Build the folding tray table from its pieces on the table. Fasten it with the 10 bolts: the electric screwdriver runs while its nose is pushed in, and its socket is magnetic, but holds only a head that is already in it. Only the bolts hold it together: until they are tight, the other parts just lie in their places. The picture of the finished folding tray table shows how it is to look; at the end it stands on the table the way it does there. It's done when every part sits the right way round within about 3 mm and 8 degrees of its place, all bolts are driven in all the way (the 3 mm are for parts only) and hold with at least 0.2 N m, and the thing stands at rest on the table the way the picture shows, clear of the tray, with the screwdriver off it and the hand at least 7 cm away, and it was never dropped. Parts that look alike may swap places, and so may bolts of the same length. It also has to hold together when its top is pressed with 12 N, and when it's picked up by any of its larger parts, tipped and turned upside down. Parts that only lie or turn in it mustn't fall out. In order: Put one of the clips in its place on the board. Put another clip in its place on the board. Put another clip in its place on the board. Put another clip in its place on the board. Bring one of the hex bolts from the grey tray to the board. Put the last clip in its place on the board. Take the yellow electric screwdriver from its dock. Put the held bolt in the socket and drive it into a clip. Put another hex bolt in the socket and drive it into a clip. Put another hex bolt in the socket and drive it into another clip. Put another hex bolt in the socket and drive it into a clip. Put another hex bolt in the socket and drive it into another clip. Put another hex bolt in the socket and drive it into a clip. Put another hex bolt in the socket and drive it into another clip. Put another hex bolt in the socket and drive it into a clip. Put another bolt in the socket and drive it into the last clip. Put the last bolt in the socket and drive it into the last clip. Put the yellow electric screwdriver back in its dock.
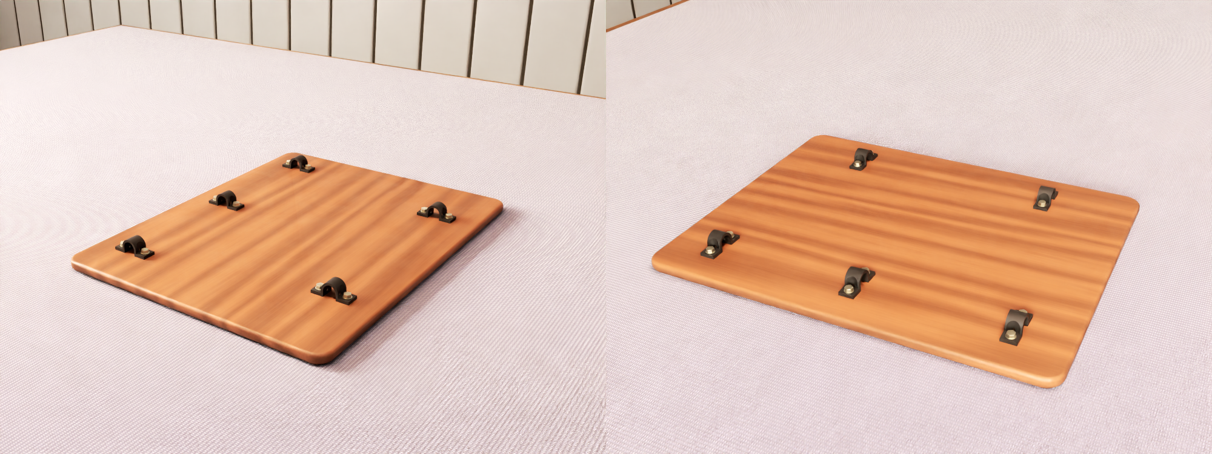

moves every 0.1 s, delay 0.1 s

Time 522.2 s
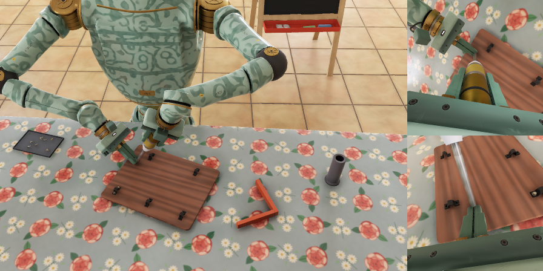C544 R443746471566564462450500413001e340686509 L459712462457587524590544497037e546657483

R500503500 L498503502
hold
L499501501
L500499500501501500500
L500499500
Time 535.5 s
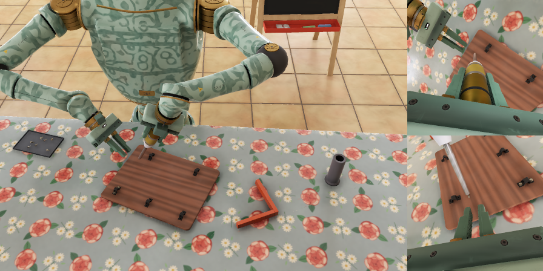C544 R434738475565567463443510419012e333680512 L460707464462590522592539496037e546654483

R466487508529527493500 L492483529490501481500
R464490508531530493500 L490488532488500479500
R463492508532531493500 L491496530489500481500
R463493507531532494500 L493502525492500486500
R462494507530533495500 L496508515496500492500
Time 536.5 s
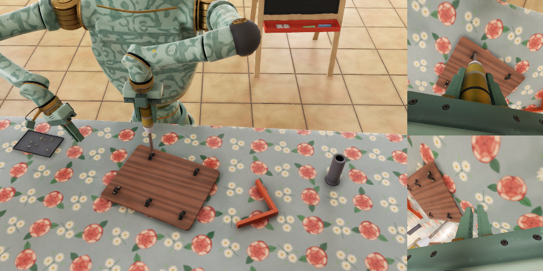C544 R395730483547586480432550554009e314663536 L455706481500600500600500491037e525633479

R461503506525537501500
R462504506524538502500
R463508507523539502500
R465512507521536502500
R470517506516529503500
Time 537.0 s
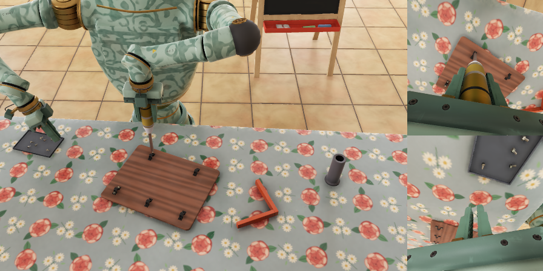C544 R375733487537593491488515598009e311660545 L455706481500600500600500491037e525633479

R477521504511521503500e500499500
R486523503506511502500
R493521501502504501500
R497516501
R499509500
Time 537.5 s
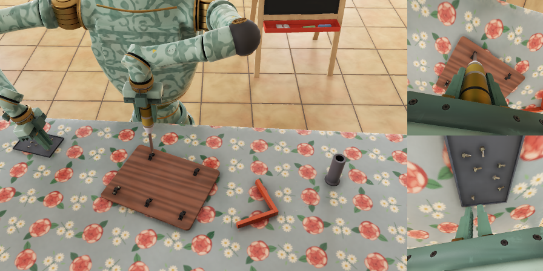C544 R366744488533594495515500599009e311661546 L455706481500600500600500491037e525633479

hold
hold
hold
hold
hold
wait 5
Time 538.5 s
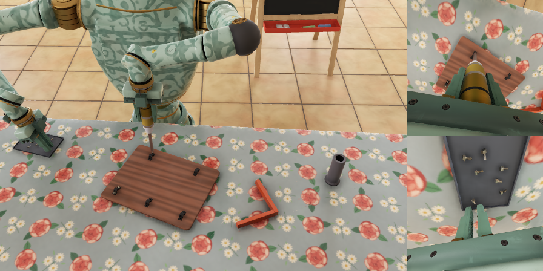C544 R366746488532595495514500599009e312662545 L455706481500600500600500491037e525633479

hold
hold
hold
hold
hold
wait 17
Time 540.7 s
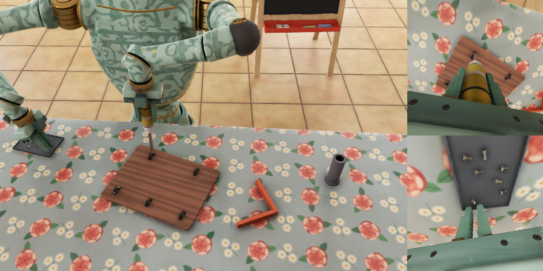C544 R366746488532595495514500599009e312662545 L455706481500600500600500491037e525633479

hold
hold
hold
hold
hold
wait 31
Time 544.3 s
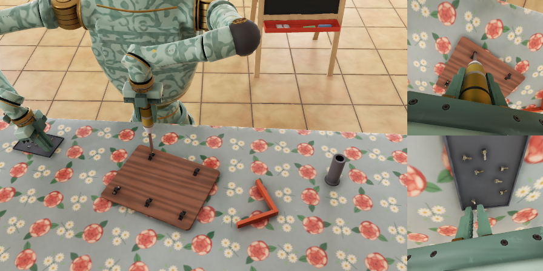C544 R366746488532595495514500599009e312662545 L455706481500600500600500491037e525633479

hold
hold
hold
hold
hold
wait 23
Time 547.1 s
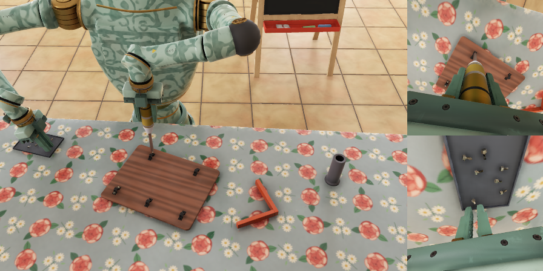C544 R366746488532595495514500599009e312662545 L455706481500600500600500491037e525633479

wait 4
L500499501
L500502501
R500500501 L501503501
L501503501
R500500501 L500501501
L500500501
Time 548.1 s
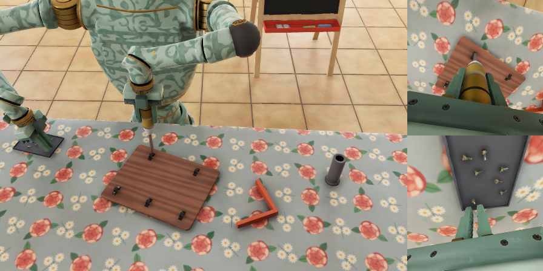C544 R366746488532595495514500599009e312662545 L455708481500600500600500491037e525634479

R500501501
L500499500
R500503500 L500499500
R500504500
R500505501 L500499501
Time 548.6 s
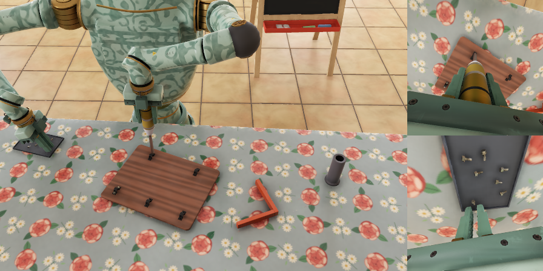C544 R366747488532595495514500599009e312662545 L455709481500600500600500491037e525634479

R500504501 L500499501
L500500501
hold
L500500500
hold
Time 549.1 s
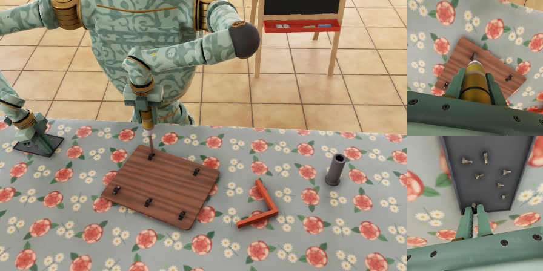C544 R366748488532595495514500599009e312662544 L455709481500600500600500491037e525634478

L501499501
hold
hold
hold
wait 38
R500500501500500500491
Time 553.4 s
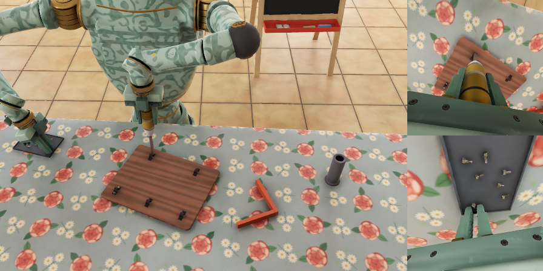C544 R366748488532595495514500599009e312662544 L455709481500600500600500491037e525635478

hold
hold
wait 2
L500499501
L500500501
hold
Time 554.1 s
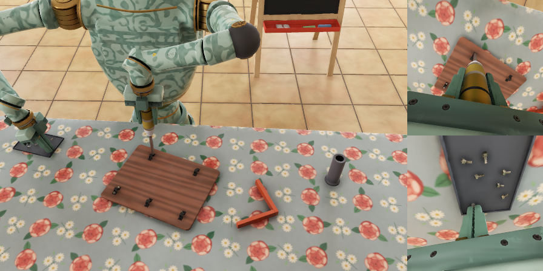C544 R366748488532594495514500599001e312662544 L455710481500600500600500491037e525635478

L500500500
hold
hold
hold
hold
hold
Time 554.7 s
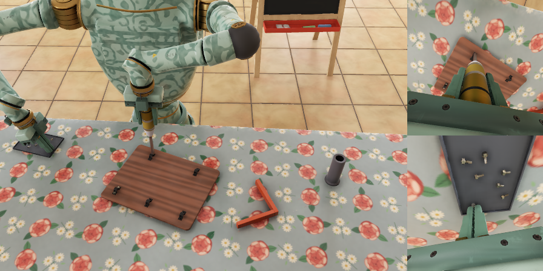C544 R366748488532595495514500599001e312662544 L455710481500600500600500491037e525635478

hold
hold
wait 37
R501499500
R501496500
R501490500500501500500 L500498500
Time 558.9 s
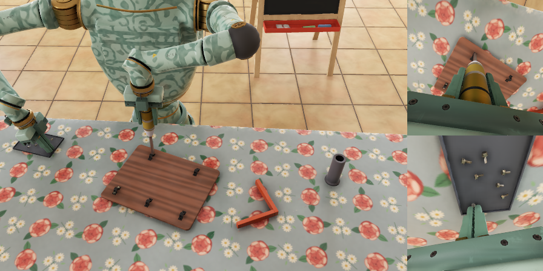C544 R366748488532595495514500599001e312662544 L455710481500600500600500491037e525635478

R503482499502504499500
R507476497504510499500
R515475494508520499500 L500498501499500500500
R522476492512529498500
R528479490515535498500 L500499500
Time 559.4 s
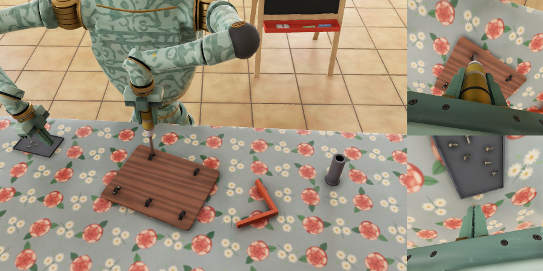C544 R370738486533594496536491593001e312660544 L455710481500600499600500491037e525635478

R532483488517538498500
R534487487517540498500e513492466 L501500500
R535490487517541499500
R536492487517541499500
R536494486517541499500 L500500501
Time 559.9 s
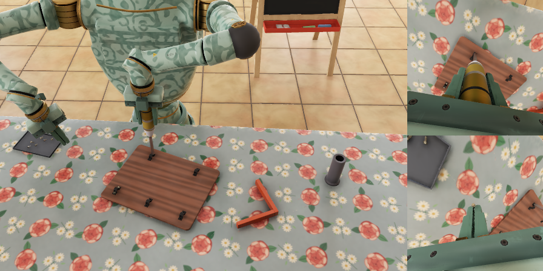C544 R388730480535594501586468540001e317657528 L455710481500600499600500491037e525635478

R535495486518540500500
R536497486518540500500
R537498486517540501500e528489468
R537499487517540501500
R536500488518540501500
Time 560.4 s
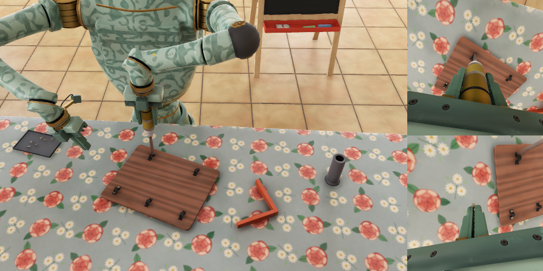C544 R407728472537593506586468461001e330652510 L455710481500600499600500491037e525634478

R536502487518540502500
R536504487518539502500
R536507488516536502500e536494477
R535510489513529502500
R533513490509520502500
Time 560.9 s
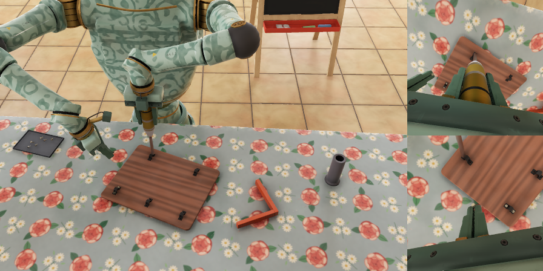C544 R426731465539591510539493408001e348649495 L455710481500600499600500491037e525634478

R528518493504510501500
R521522496501504500500
R513523498
R506522499
R502518500
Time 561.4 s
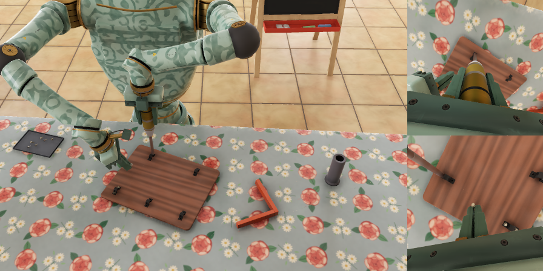C544 R438741462539591511526500403001e362654488 L455710481500600499600500491037e525635478

R500512501
R499508501
R500505500
R500504501
hold
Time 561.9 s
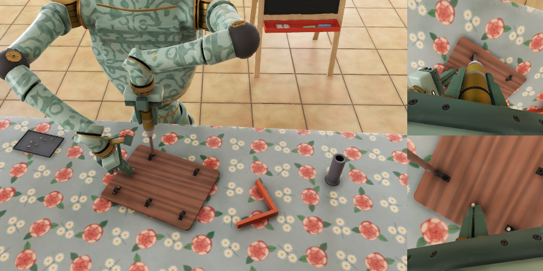C544 R438747462540591510526500403001e364659488 L455710481500600499600500491037e525635478

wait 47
L500499501
hold
L500498501
hold
hold
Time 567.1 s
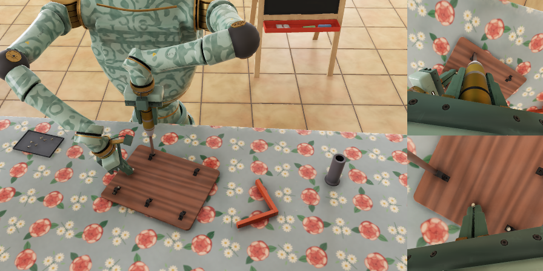C544 R438747462540591510526500403001e363659488 L455710481500600499600500491037e524634478

L500499500
hold
L500500500
hold
L500500500
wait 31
R500504501
hold
hold
hold
hold
hold
hold
hold
hold
hold
hold
hold
hold
hold
hold
hold
hold
hold
hold
hold
hold
hold
hold
L500499500
L500498500
hold
hold
L499499499
hold
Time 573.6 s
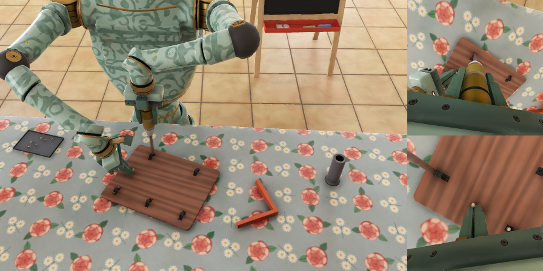C544 R438747462540591510526500403001e364659488 L455710482500600499600500491037e524634478

L500500500
hold
hold
L500500500
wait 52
L501499500
L501498501
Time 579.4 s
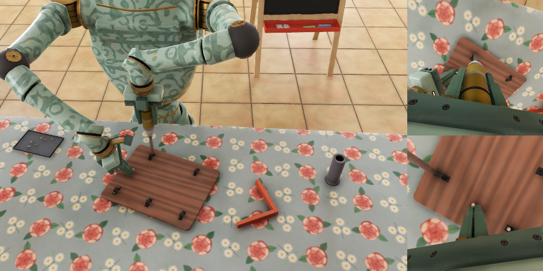C544 R438747462540591510526500403001e364659488 L455710481500600499600500491037e524634478

hold
L500498500
hold
L500500500
L500500500
hold
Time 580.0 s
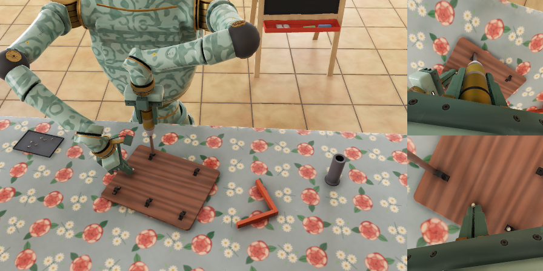C544 R438747462540591510526500403001e364659488 L455710482500600499600500491037e525634478

L500500500
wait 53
L500499499
hold
L499498500
L499498500
L500499500
hold
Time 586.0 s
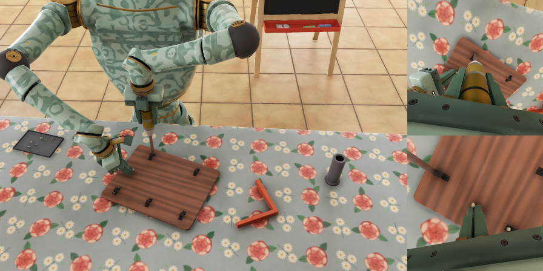C544 R438747462540591510526500403001e364659488 L455710481500600499600500491037e524634478

L500500500
hold
hold
L500500500
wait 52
L500501500
L500502500
L500504500
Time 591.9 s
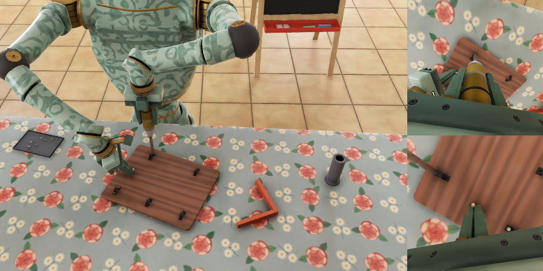C544 R438747462540591510526500403001e364659488 L455710481500600499600500491037e524634478

hold
L500503500
hold
hold
hold
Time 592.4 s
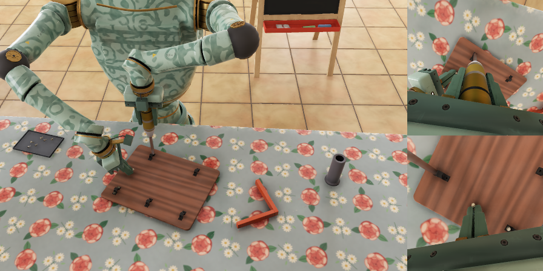C544 R438747462540591510526499403001e364659488 L455711481500600499600499491037e524635478

hold
hold
hold
hold
hold
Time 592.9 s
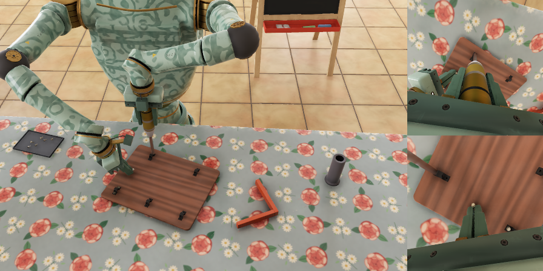C544 R438747462540591510526500403001e364659488 L455711481500600499600499491037e524635478

hold
hold
hold
hold
hold
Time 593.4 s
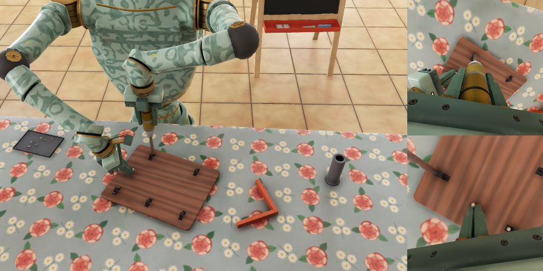C544 R438747462540591510526500403001e364659488 L455711481500600499600499491037e524635478

hold
hold
hold
L500501500
L500500500
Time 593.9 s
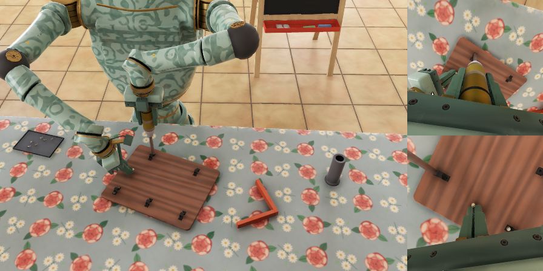C544 R438747462540591510526500403001e364659488 L455711481500600499600499491037e524635478

hold
L500500500
hold
hold
hold
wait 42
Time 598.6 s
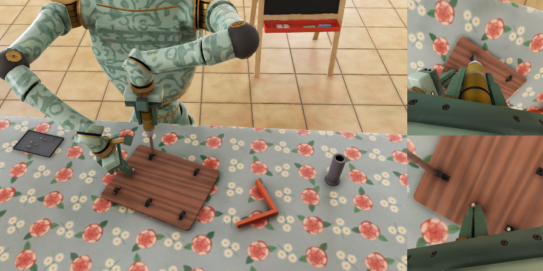C544 R438747462540591510526500403001e364659488 L455710481500600499600500491037e524635478

hold
hold
hold
hold
hold
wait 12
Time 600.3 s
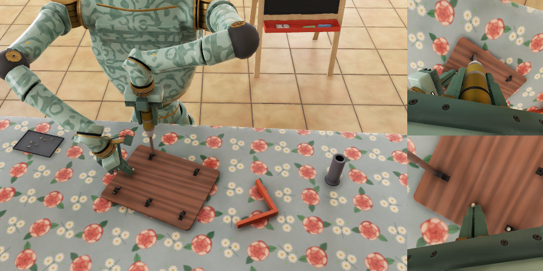C544 R438747462540591510526500403001e364659488 L455710481500600499600500491037e524635478

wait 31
L500500500
L500498500
L500495500
L500491500
L500487499500500501500
L502485498500500503500
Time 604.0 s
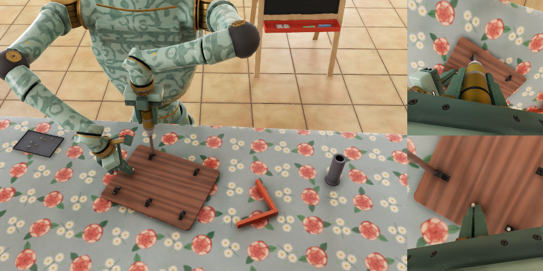C544 R438747462540591510526500403001e364659488 L455709481500600499600500491037e525634479

L506487496498500508500
L510492493496500514500
L514498490494500520500
L515503488494500524500
L515505488493500526500
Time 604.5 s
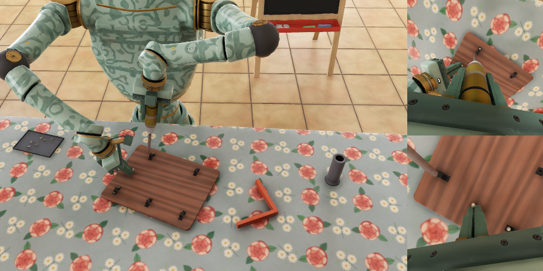C544 R438747462540591510526500403001e364659488 L459704478480598494598519491037e541638483

L515507488493500526500
L515508488493500523500
L513511488495500519500
L508513490496500513500
L502514492498499507500
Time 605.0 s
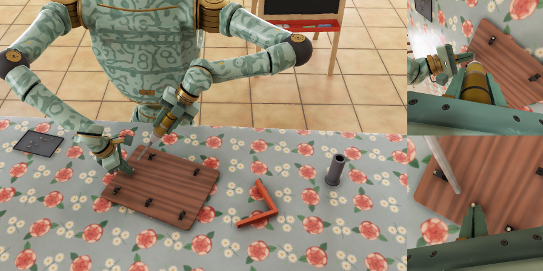C544 R438747462540591510526500403001e363659488 L466709472441579484581558486037e568658501

L496513494
L493510497500500501500
L495505499
R500503501 L498502500
L499500500
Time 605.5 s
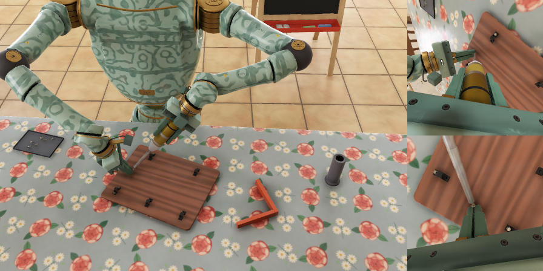C544 R438747462540591510526500403001e364659488 L465715469436575482577562486037e568663502

hold
hold
hold
hold
hold
hold
hold
L500499500
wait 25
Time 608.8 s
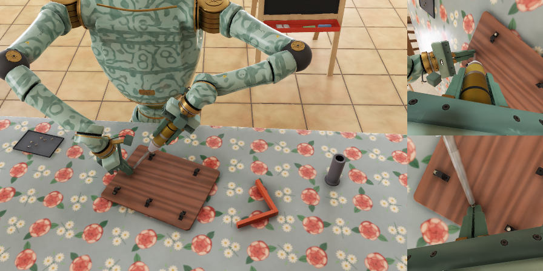C544 R438747462540591510526500403001e364659488 L465716469436575482577562486037e568663502

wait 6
L499500500
L498500499
hold
L499499500
hold
L500500500
L500500500
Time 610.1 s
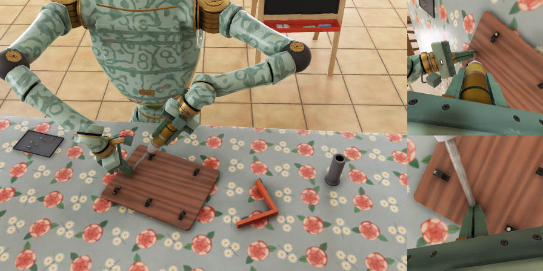C544 R438747462540591510526500403001e364659488 L464716468436575482577562486037e567664501

hold
L500500500
L499500500
L499500500
L498501500
L497502499
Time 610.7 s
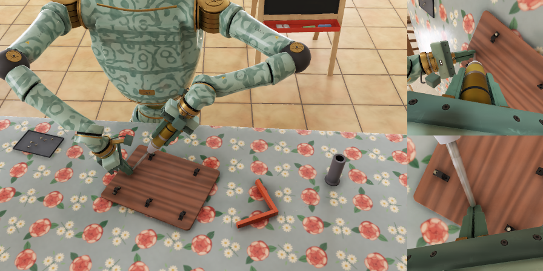C544 R438747462540591510526500403001e364659488 L464717468436575482577562486037e567664501

L497503499
hold
R500503501 L497502500
hold
hold
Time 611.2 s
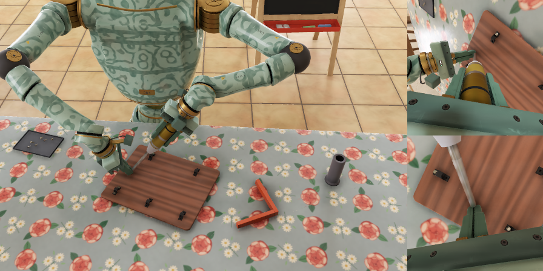C544 R438747462539591510526500403001e364659488 L463717468436575482577563486037e566664501

L498501500
L497502500
L497503499
hold
L498501500
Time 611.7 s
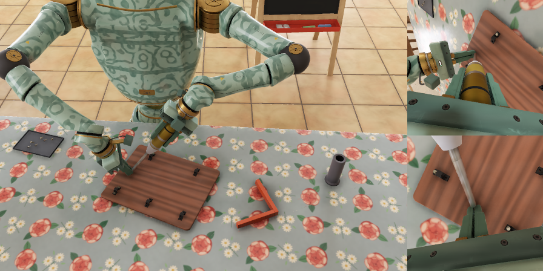C544 R438747461539591510526500403001e364659488 L463718468436575482577562486037e566664500

L499500500
L500499501
hold
hold
hold
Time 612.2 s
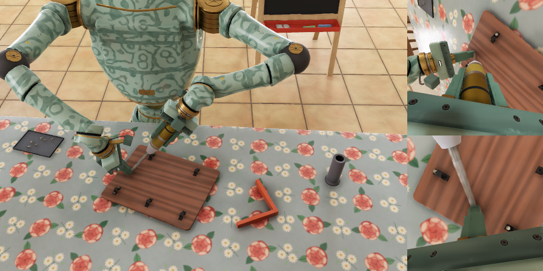C544 R438747461539591510526500403000e364659488 L463718468436575482577562486037e566664500

hold
hold
hold
hold
L499499500
